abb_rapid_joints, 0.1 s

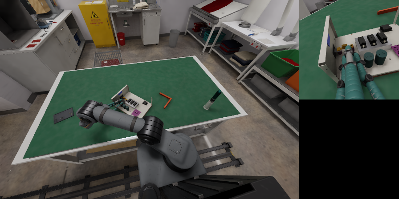R joints -46 -16 76 77 -94 96 95, 560 288 65, 65 -68 -34, -50 -72 47, 19. Torso joints 706. Base. Camera 12 153 772, 58 -13 -80, -22 -98 0
MoveAbsJ [-46.5,-15.6,76.4,76.6,-94.2,95.8,94.7], vmax, fine, tool0;
g_MoveTo 19.2;
Set_torso [706.1];
Set_base [0.0,0.0,0.0];

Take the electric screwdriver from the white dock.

MoveAbsJ [-46.3,-16.5,72.8,79.6,-93.6,96.0,94.4], vmax, fine, tool0;
g_MoveTo 21.4;
Set_base [0.0,0.2,0.0];
